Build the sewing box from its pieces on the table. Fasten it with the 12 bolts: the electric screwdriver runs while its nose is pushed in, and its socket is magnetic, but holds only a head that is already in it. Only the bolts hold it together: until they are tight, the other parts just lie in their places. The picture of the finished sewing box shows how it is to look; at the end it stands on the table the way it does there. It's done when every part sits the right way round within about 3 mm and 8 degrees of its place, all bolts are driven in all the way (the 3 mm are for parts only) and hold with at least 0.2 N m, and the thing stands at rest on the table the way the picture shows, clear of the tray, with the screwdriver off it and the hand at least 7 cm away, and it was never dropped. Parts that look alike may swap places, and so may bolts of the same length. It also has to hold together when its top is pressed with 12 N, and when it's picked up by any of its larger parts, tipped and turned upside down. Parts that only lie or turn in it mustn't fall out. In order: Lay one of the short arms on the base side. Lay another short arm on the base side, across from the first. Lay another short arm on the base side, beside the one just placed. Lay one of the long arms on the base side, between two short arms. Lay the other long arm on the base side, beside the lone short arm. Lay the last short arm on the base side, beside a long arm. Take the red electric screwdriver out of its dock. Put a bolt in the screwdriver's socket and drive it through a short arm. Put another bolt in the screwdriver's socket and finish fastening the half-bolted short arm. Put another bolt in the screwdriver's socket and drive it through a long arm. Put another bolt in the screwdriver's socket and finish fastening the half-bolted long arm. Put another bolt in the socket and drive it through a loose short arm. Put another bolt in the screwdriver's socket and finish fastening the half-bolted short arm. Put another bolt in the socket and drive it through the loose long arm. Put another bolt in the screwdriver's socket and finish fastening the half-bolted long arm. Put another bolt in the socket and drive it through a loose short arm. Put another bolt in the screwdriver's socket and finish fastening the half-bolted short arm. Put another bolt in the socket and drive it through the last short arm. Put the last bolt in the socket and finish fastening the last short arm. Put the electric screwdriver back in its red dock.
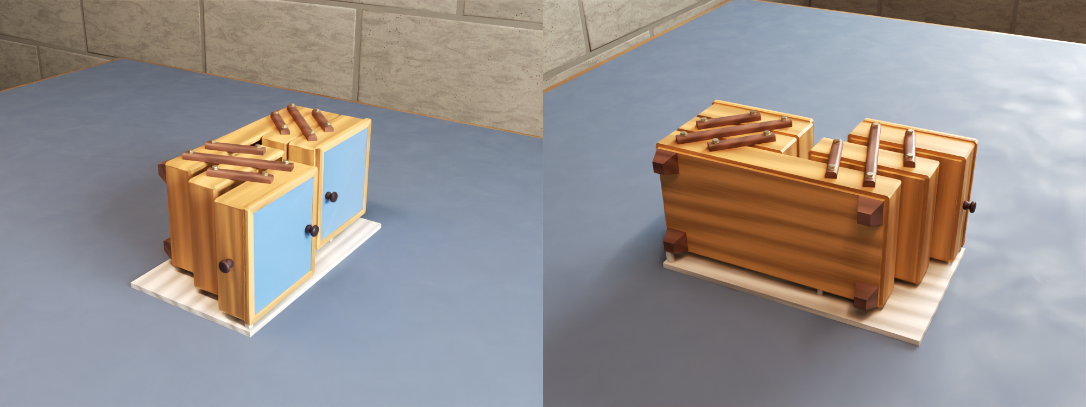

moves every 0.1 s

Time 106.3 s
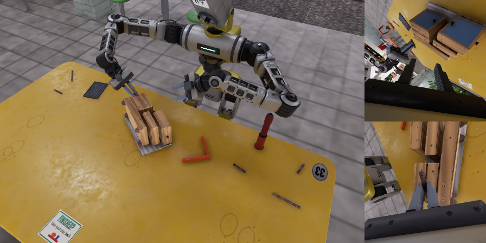C547 R442706488549587490434529431010e415652566 L493685464421557521519556419042e602669432

R498505493495482523500 L542502469515485483500
R497505493497481522500 L541503469515484483500
R496504493499481522500 L541503469515483482500
R496505493500481521500 L542502469514483483500e527486511
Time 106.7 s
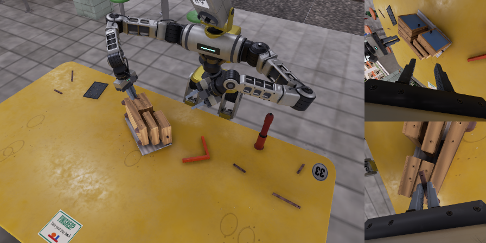C547 R440708485520598497450507413010e415647558 L510686451432571517551563441042e616664436

R497506493500482519500 L543502469513483483500
R498509495501485515500 L543502469513482483500
R498512497501490511500 L542503470512481484500
R499512499501495505500 L539510472510480484500
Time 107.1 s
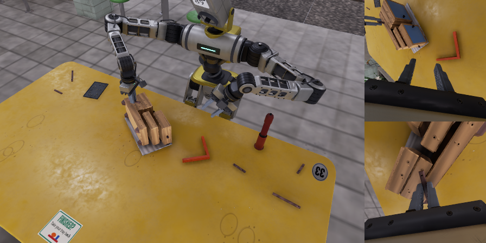C547 R439713483500600500467500405010e416645550 L529687438446583515577556470042e626660441

R500509499500498502500 L536518474509479484500
R499505499 L532527476508478484500
R500502500 L530534479507478485500e508500506
L529539480506478485500
